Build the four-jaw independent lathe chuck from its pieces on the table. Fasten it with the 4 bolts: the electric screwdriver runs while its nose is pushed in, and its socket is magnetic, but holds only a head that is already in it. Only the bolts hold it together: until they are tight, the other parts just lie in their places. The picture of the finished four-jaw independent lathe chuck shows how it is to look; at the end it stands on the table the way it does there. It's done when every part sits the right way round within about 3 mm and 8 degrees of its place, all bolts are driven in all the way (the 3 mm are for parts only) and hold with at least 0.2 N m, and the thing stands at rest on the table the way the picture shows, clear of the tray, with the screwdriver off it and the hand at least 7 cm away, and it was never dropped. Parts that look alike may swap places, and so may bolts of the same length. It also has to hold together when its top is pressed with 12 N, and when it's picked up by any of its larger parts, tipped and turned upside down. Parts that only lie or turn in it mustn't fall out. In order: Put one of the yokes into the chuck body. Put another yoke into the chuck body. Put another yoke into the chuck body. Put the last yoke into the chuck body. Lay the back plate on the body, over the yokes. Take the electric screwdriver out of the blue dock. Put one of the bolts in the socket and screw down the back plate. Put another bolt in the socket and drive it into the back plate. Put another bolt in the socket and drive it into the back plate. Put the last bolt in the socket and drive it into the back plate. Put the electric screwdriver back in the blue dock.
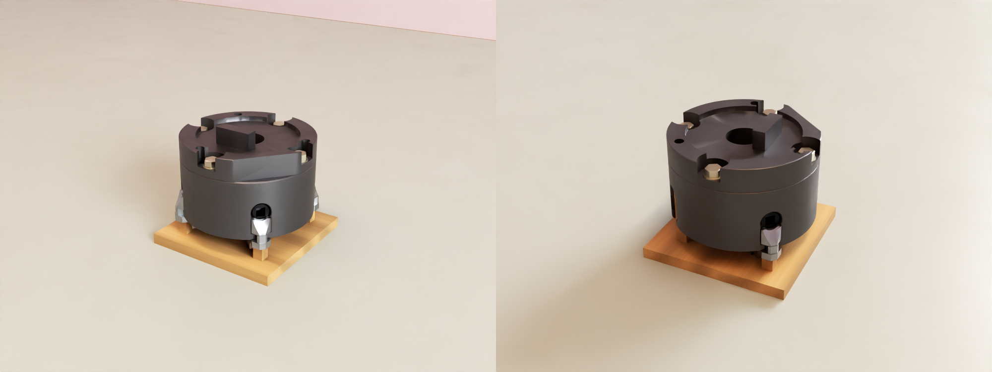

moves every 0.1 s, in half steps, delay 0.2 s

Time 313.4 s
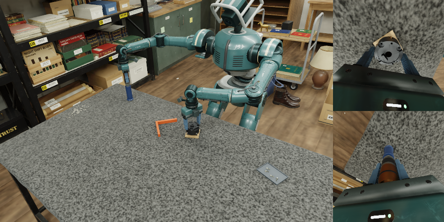C533 R420693647502600502527501404037e480638691 L522711537501600498587500550074e595657519

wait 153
R500498500
R500488500 L500500502
R500474500
R500450500
R498430500
R498422500
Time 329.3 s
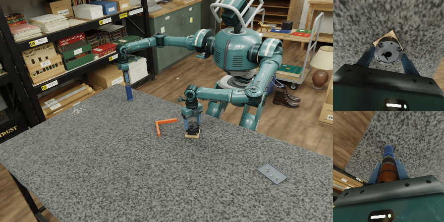C533 R420691647502600502527501404037e480637691 L522711537501600498587500550074e595657519

R500422500
R502424500
R504424496500502500500 L500502502
R511438487498510500500e494486485
R521454476498522498500
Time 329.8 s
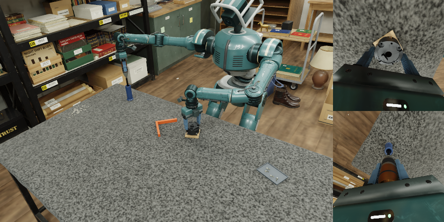C533 R420671647502600502527501404037e478636687 L522711537501600498587500550074e595657519

R532462465498530498500e498478496 L500502502502500500514
R548468445498540496500e500472500 Le500506498
R564474430499550494500 L502498500
R575472419499558492500e497480488 L502480498
R575478417501552494500 L503460494498500502493
